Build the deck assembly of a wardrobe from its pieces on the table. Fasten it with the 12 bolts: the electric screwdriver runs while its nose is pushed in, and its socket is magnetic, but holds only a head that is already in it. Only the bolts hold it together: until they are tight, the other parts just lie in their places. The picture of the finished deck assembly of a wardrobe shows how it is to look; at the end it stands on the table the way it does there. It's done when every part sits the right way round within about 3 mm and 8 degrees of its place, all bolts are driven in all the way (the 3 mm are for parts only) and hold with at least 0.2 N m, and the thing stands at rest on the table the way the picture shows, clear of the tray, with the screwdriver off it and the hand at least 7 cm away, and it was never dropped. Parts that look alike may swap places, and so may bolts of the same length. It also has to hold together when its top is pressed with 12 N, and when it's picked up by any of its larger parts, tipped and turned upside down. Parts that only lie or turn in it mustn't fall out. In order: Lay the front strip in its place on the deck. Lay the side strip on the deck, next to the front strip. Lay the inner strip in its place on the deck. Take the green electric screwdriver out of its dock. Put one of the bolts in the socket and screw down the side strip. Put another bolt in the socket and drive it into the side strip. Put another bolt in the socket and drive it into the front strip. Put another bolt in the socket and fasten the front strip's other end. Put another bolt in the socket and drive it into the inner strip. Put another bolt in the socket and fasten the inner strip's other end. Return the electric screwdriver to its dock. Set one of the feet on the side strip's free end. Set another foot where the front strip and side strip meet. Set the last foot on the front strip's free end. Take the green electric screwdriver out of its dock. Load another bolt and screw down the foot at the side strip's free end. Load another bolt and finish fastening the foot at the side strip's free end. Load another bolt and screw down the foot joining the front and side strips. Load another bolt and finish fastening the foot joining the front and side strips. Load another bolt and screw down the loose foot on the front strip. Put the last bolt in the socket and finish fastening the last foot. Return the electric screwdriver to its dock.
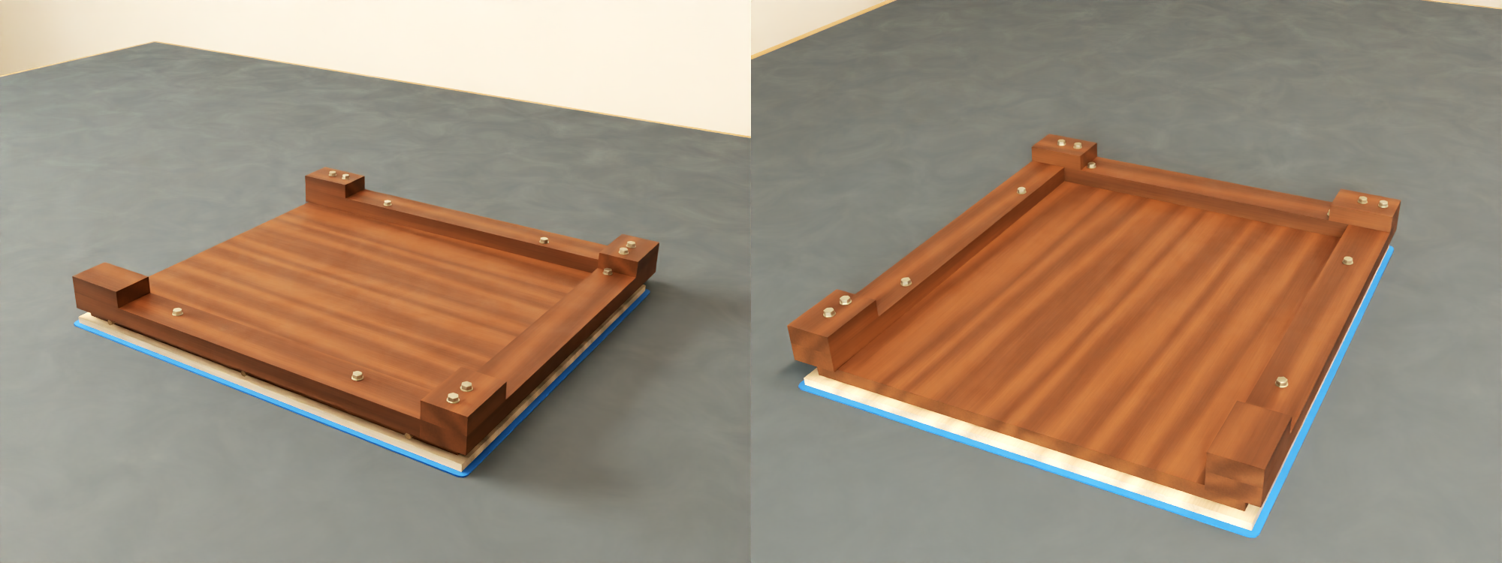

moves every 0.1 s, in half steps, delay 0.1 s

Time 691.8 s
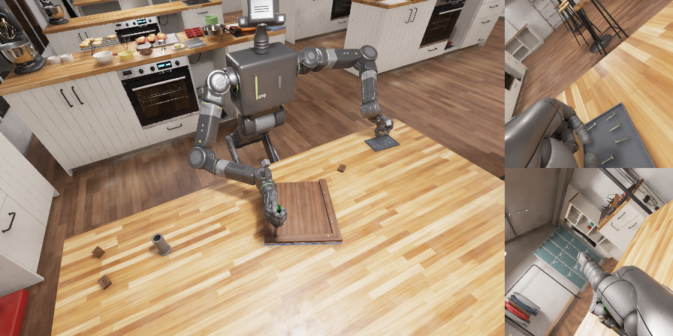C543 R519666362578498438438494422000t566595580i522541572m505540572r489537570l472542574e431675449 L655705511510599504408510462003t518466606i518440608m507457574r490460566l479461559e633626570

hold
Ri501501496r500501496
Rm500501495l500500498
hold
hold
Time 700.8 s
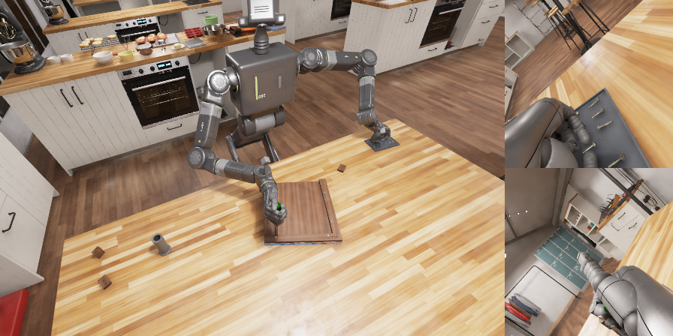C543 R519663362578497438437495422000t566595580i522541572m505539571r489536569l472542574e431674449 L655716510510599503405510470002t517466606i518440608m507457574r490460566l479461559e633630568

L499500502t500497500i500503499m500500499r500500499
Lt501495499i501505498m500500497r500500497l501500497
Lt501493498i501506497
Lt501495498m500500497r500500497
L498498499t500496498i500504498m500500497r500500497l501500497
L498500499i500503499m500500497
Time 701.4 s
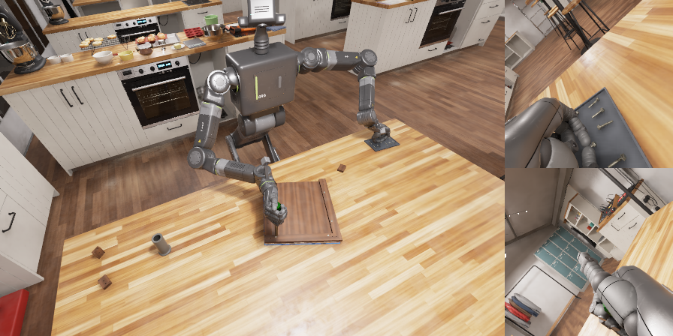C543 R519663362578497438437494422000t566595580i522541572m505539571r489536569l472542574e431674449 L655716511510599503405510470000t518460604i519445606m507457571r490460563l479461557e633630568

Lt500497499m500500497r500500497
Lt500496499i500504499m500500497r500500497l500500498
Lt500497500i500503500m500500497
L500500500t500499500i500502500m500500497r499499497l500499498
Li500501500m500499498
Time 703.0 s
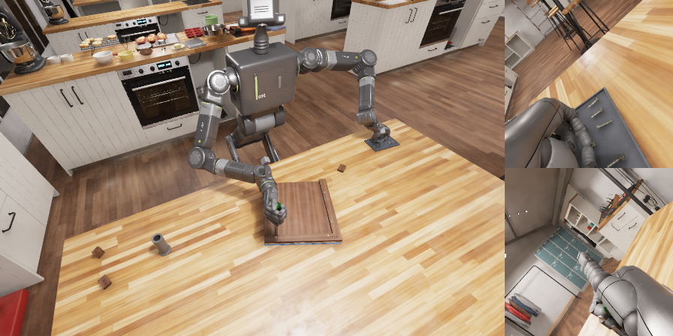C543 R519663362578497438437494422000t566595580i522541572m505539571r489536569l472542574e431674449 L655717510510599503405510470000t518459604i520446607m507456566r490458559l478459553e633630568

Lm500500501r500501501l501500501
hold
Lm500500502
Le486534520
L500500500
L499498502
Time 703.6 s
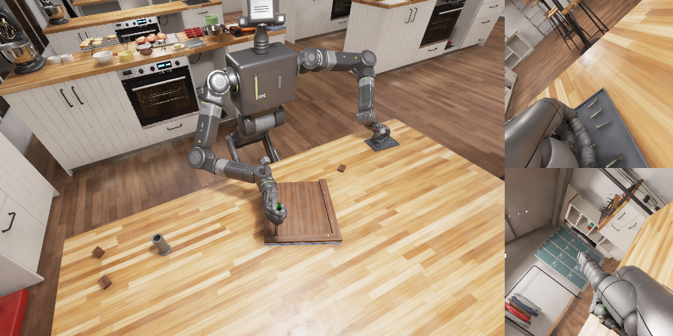C543 R519663362578497438437494422000t566595580i522541572m505539571r489536569l472542574e431674449 L655717510510599503405510470000t518459604i519446607m507456567r490459559l479460554e632631569

L500490504501500498500l500500501
L500478500i500503499
L500466500t501497499m500500499l500500499
L498462499t501496499i501504498r500499499
L497468501t501495498i501505497m500500498r500499498l500499498
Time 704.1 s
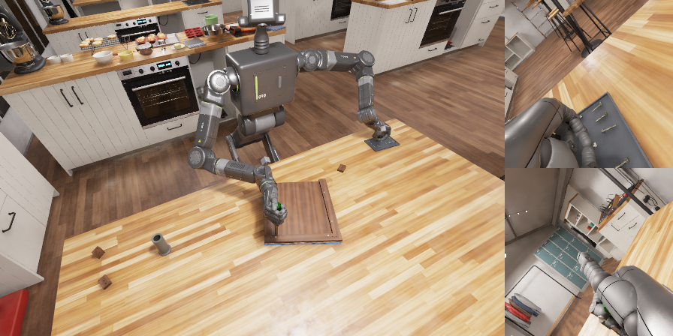C543 R519663362578497438437494422000t566595580i522541572m505539571r489536569l472542574e431674449 L655713510510599503405511470000t518460605i519446607m507456567r490459560l479460554e631632571

L497482501t501495498m500499498
Li501506497m500499497r499499498l500499498
hold
Lr500499498
hold
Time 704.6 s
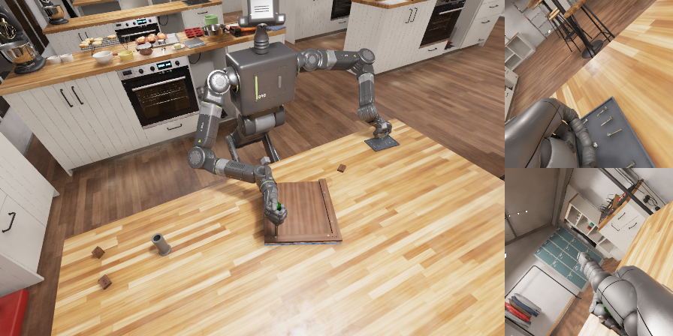C543 R519663362578497438437494422000t566595580i522541572m505539571r489536569l472542574e431674449 L655710510510599503405511470000t518459606i519447607m507455563r490457557l478458551e631630572

hold
hold
Lm500500499
hold
hold
hold
hold
hold
Li501506496
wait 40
L498496499
R497492501 L497492497499500502500
R497486501 L494486493499502502500
R500474504 L489480486499506506500
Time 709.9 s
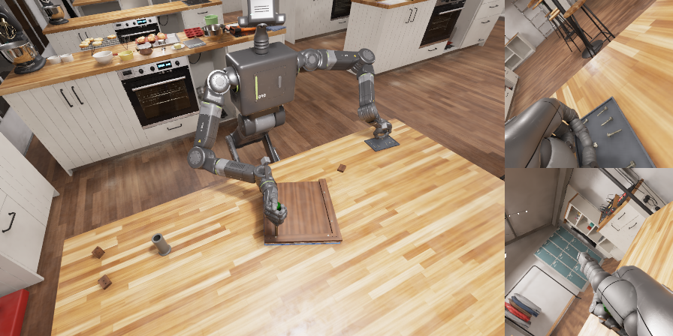C543 R519663362578497438438495422000t566595580i522541572m505539571r489536569l472542574e431674449 L655709510510599503405510470000t518460606i519447607m507455562r490457556l478458551e631630572

R503464508 L482476476497510512500
R513452515500498500500 L473472463494512517500
R522444523500496500500 L465472451494516522500
R533440537499494502500 L459474441494520528500
R539438549501492503500 L456478433492524532500
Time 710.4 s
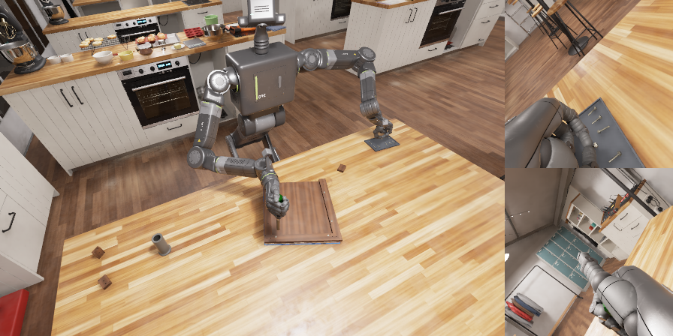C543 R522654364579497438438494421000t566595580i522541572m505539571r489536569l472542574e432673447 L650704504500600500403500478000t518460606i519447607m507455562r490457556l478458551e632629572

R546436558502492501500e522492481 L456480429492524532500
R551436565500492500500 L453480425492526532500
R556436565500490500500 L451480425491524533500
R559438564500490500500 L451480425491524533500
R556436565500490500500 L453480425491524533500
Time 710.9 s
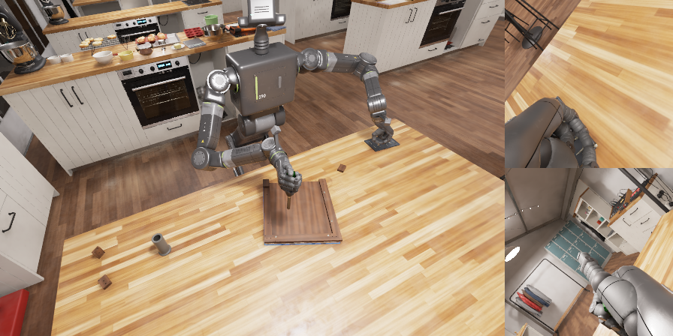C543 R534639378582497444443494418000t566595580i522541572m505539571r489536569l472542574e438671443 L638700487473596497404473498000t518460606i519447607m507455562r490457556l478458551e632634566

R556434570500490500500 L453482425491526533500
R554434569499490502500e559486481 L452482427492524532500
R555436572499490502500 L450482426492524532500
R553438571499490502500 L450482426492524532500e497526439
R552436570500490500500 L452482427489524533500
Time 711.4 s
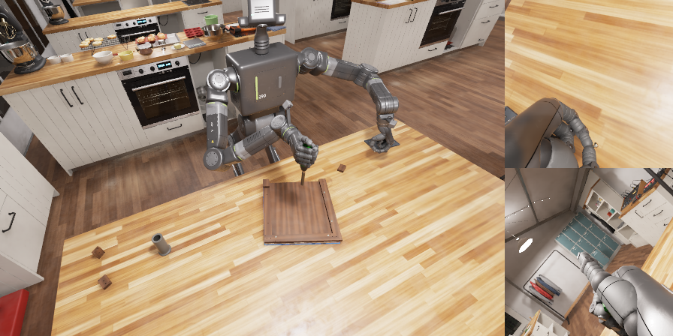C543 R548625395587497450450494413000t566595580i522541572m505539571r489536569l472542574e452669439 L626695469448585500416449519000t519460606i519447607m507455562r490457556l478458551e632642554

R552436568502490501500 L452482427489524533500
R554436569500490500500e580470493 L452484427491524533500
R553440566500490500500 L449484428490524531500
R550444563500492500500 L448484432488522530500
R541450554501492503500 L446484440484516526500
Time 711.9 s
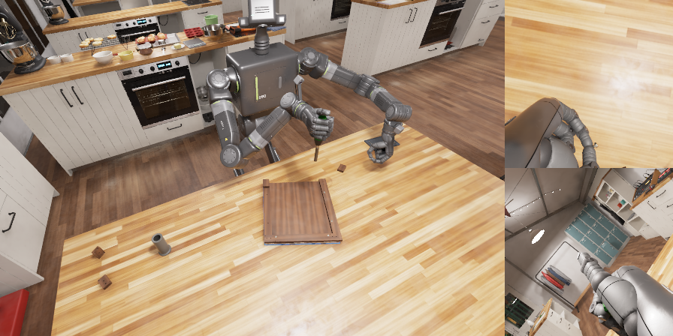C543 R561610411590497457457494410000t566595580i522541572m505539571r489536569l472542574e471664437 L614691452427568507439431538000t519460606i519447607m507455562r490457556l478458551e629648537

R534456546499494502500 L446484451478512523500
R523466532500496500500 L447480462473504521500
R516476523500496500500 L444478472469500519500
R506484511 L445478481466494517500
L442482487463492514500
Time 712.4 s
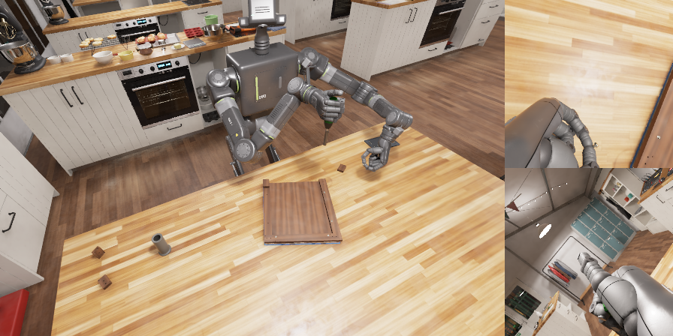C543 R570602421592497461461494408000t566595580i522541572m505539571r489536569l472542574e484659438 L602687440416554503456429556000t519460606i519447607m507455562r490457556l478458551e625654531

R497496501 L443484489461490513500
L444482488461490513500
R497498501 L442482487460490515500
L442480487462490516500
L443482489462490516500
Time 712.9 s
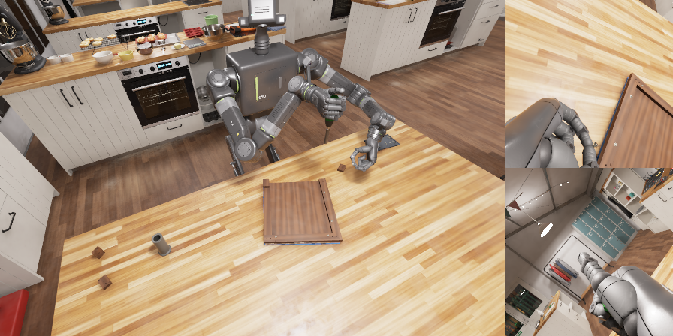C543 R570601421593497462462494408000t566595580i522541572m505539571r489536569l472542574e484658438 L588683436411542482459445573000t519460606i519447607m507455562r490457556l478458551e623661541

L446482488463490514500
L447484487461490513500
L446484484460490515500
L443484485460490515500
L441484484462490516500
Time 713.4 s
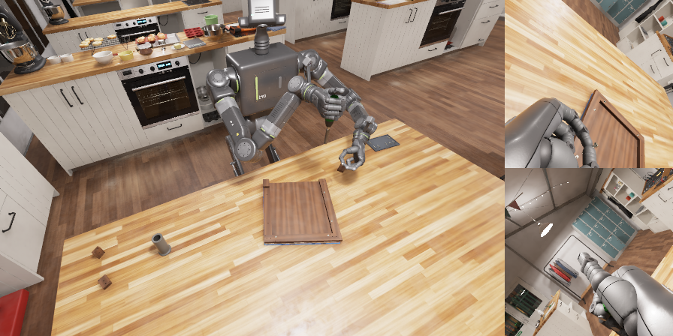C543 R570601421593497462462494408000t566595580i522541572m505539571r489536569l472542574e484658438 L576678432409522464458465584000t519460606i519447607m507455562r490457556l478458551e615671547

L441484484461490513500
L441484484461490513500
L443486485463490514500
L445486486465490515500
L451488486468492512500
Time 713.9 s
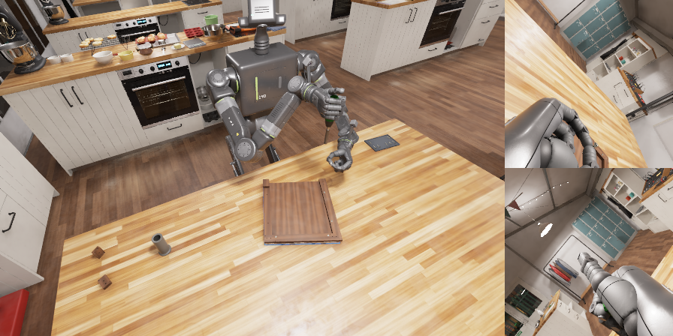C543 R570601421592497462462494408000t566595580i522541572m505539571r489536569l472542574e484658438 L563674428411499454454487588000t519460606i519447607m507455562r490457556l478458551e600684548

L459490488473492510500
L470492493481494507500
L480496495487496505500
L488496497
hold
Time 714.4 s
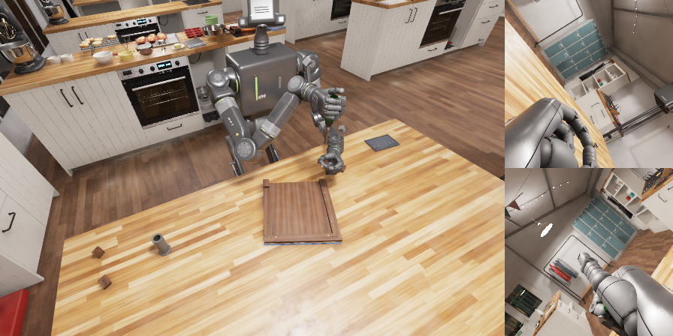C543 R570601421592497462462494408000t566595580i522541572m505539571r489536569l472542574e484658438 L555672425415482451450500586000t519460606i519447607m507455562r490457556l478458551e580694546

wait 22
Lt501494497
hold
hold
hold
hold
hold
hold
hold
hold
hold
hold
hold
hold
Li501505497
hold
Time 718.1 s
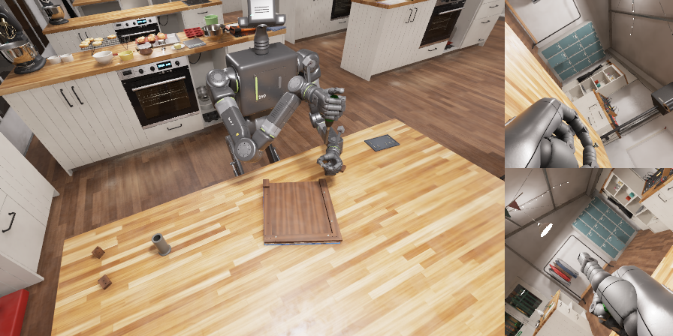C543 R570601421592497462462494408000t566595580i522541572m505539571r489536569l472542574e484658438 L554672425415482451450501586000t519460606i519447607m507455562r490457556l478458551e579694546

hold
Lt500494497
hold
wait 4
R497500501
R496512500
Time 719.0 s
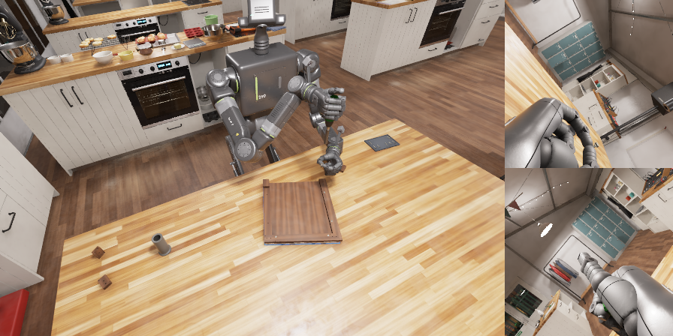C543 R570601421592497462462494408000t566595580i522541572m505539571r489536569l472542574e484658438 L554672425415482451450501586000t519459606i520447607m507455562r490457556l478458551e579694546

R495528497502498501500
R495554497502494501500
R496574500501490498500
R496584500500490500500
R497574501500492500500
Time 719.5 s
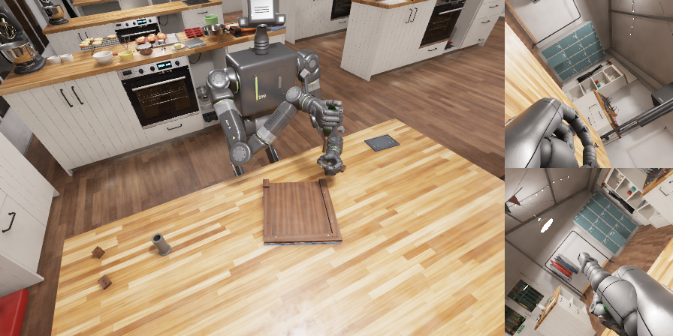C543 R570613421594497466466495406000t566595580i522541572m505539571r489536569l472542574e478665440 L554672425415482451450501586000t519459606i520447607m507455562r490457556l478458551e579694546

R499552502
R499532502500498500500 L499498502
R499512502
hold
hold
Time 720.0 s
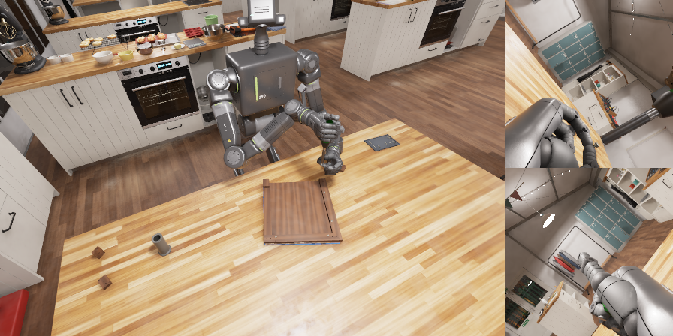C543 R570623421595496469469495405000t566595580i522541572m505539571r489536569l472542574e471671444 L554672425415482451450501586000t519459606i520447607m507455562r490457556l478458551e579694546

hold
hold
Re506522525
Re506522525
R497498501e507520523
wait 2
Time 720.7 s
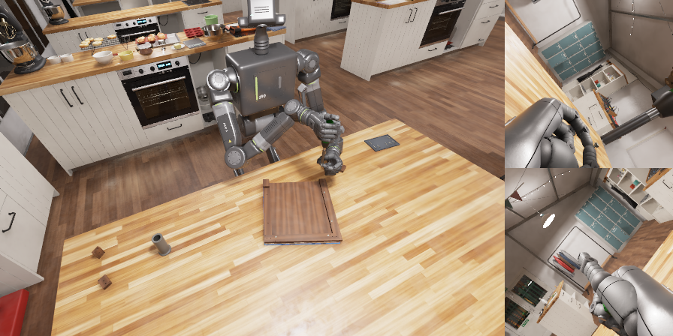C543 R570623421595496469468495405000t566595580i522541572m505539571r489536569l472542574e471673445 L554672425415482451450501586000t519459606i520447607m507455562r490457556l478458551e578694546

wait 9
Lt501494496
hold
hold
hold
hold
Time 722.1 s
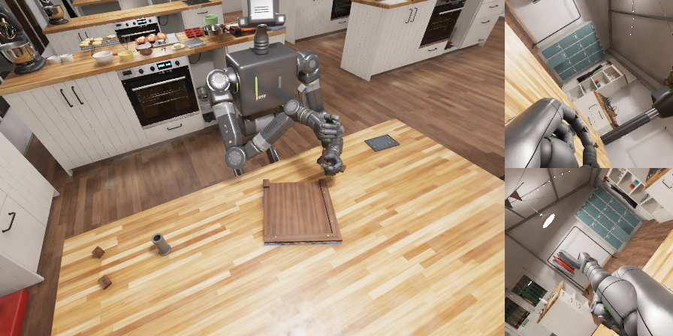C543 R570623421595496469468495405000t566595580i522541572m505539571r489536569l472542574e472674447 L554672425415482451450501586000t519459606i520447607m507455562r490457556l478458551e578694546

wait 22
Li500504497
hold
hold
hold
hold
hold
R499500502
R501504503
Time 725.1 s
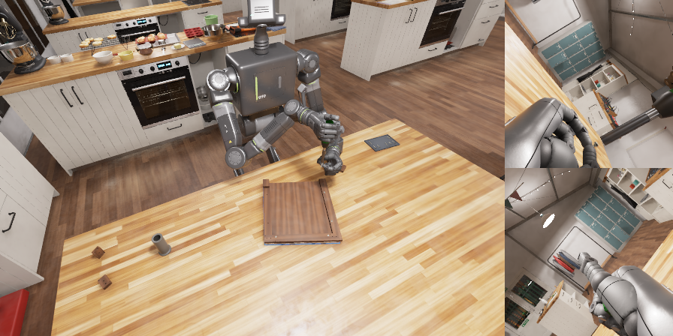C543 R570623421595496469468495405000t566595580i522541572m505539571r489536569l472542574e472674447 L554672425415482451450501586000t519459606i519447607m507455562r490457556l478458551e578694546

R500506504
hold
hold
R497498501
R498500499
R498502499
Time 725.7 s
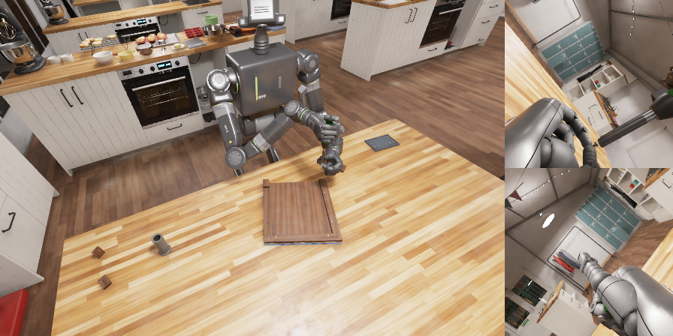C543 R570624421595496469468495405000t566595580i522541572m505539571r489536569l472542574e472675448 L554672425415482451450501586000t519459606i519447607m507455562r490457556l478458551e578694546

R498504499
R499504502 Lt500494496i501505498
R499504502
R499504502
R497502501
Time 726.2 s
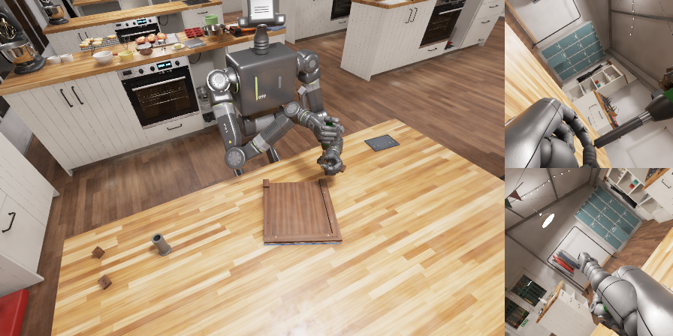C543 R570625421595496469468494405000t566595580i522541572m505539571r489536569l472542574e471675448 L554672425415482451450501586000t519459606i519447607m507455562r490457556l478458551e578694546

hold
hold
hold
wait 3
Re513532543
hold
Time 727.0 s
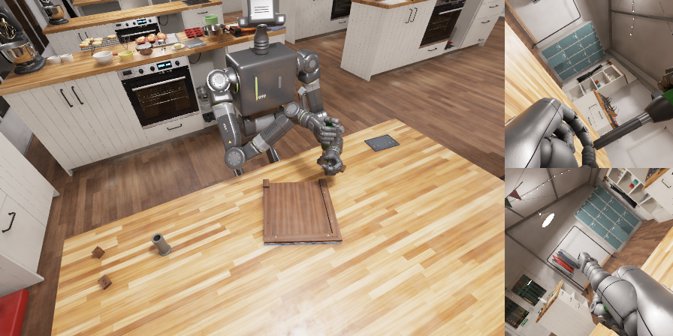C543 R570626421595497469468495405000t566595580i522541572m505539571r489536569l472542574e471675448 L554672425415481451450501586000t518459606i519447607m507455562r490457556l478458551e578694546

hold
Lt502494496
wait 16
Li501505497
hold
hold
hold
hold
hold
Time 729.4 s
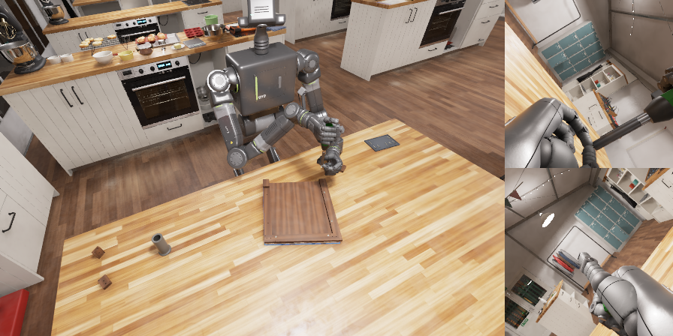C543 R570626421595497469469494405000t566595580i522541572m505539571r489536569l472542574e473679454 L554672425415481451450501586000t518459606i519447607m507455562r490457556l478458551e578694546

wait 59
Lt501495497i500504497
Lt500498499i500502499
Lt500501500i500499500
hold
Lt500502500i500498500
Lt500503500i500497500
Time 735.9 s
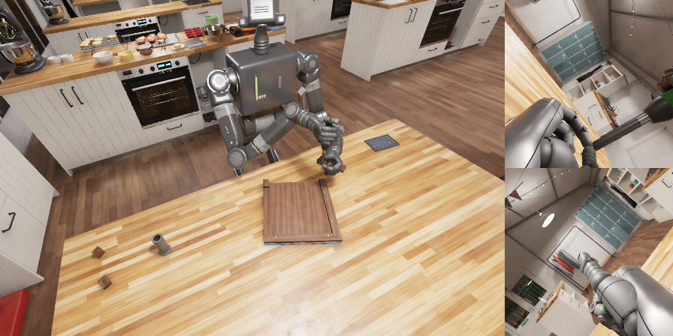C543 R570626421595497469469494405000t566595580i522541572m505539571r489536569l472542574e473679454 L554672425415481451450501586000t518460606i519446607m507455562r490457556l478458551e578694546

Lt501506500i500495500m500500501r500500501
Lt500508501i499494500m500501505r500500503l500501501
Lt500505501m500501506r500502506l501502505
Lm500500506r500504505l500502504
Lt499500500m499500506r500502505
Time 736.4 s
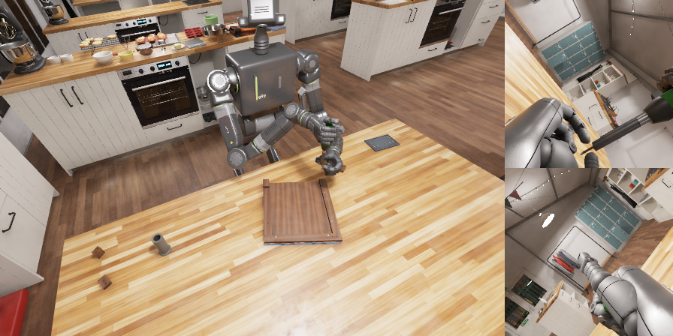C543 R570626421595496469468495405000t566595580i522541572m505539571r489536569l472542574e473679454 L554672425415481451450501586005t518468606i518439607m507456567r490458560l479460554e578694546

Li500499501m499500505r500501504l501502503
R499496502 L501498503m500500502l501501503
R499494502 L510500507m500500502r500500502
R497490501 L518502513r500500501
R495488497 L525500514500504496500l500500501
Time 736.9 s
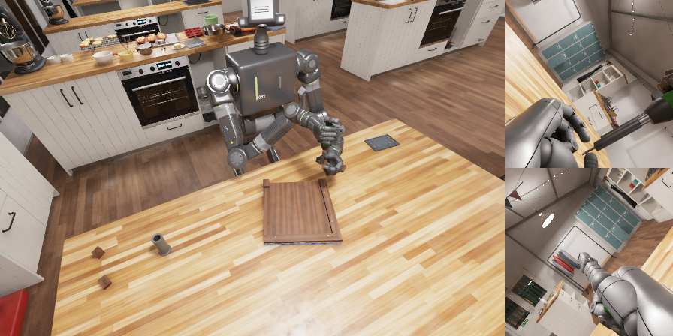C543 R570626421595496469468495405000t566595580i522541572m505539571r489536569l472542574e473679454 L555672426415482451450501586005t517468606i518438608m506456573r490460565l479462558e579694546

R487486494500502500500 L526496514501508489500m500500501r500500501
R473496481499506502500 L523488506502512481500
R457506469501512503500 L516482499505518476500l500499501
R439522455501516503500 L509476491504522471500
R430530446500518500500 L506474487506522468500e583454463
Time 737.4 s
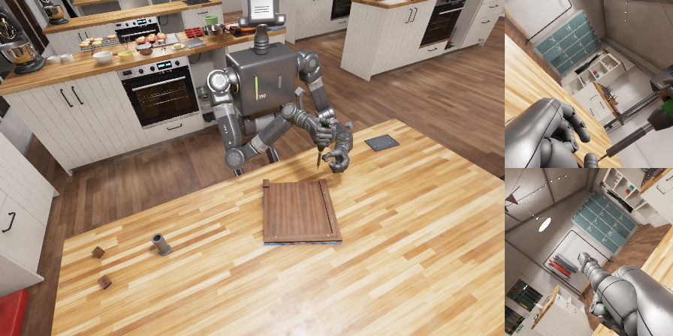C543 R565626417593497464464495407000t566595580i522541572m505539571r489536569l472542574e470679453 L560671427409493459458506591005t517468606i518438608m506456574r490460566l479461559e587691546

R424538441500520500500 L503472488506522468500
R421538442500520500500 L503472488506522468500
R420536444500520500500 L503472488504524467500
R419536445500520500500 L503474488505524465500
R422536444500520500500 L498478486506520468500
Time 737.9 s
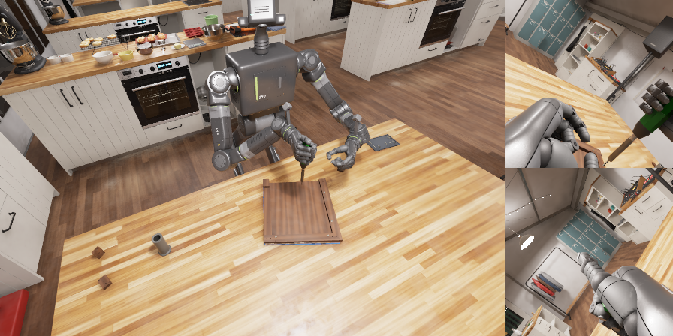C543 R546635403586496450450494414000t566595580i522541572m505539571r489536569l472542574e456683455 L561666425405520477479510597005t517468606i518438608m506456574r490460566l479461559e604680536

R425540443500520500500e442502506 L490488482509516471500
R423540443499520502500 L474504475514508475500
R420540444501522503500 L458522463519500478500
R420538444502522501500 L440538453522492481500
R424534445500520500500 L432548447523486484500
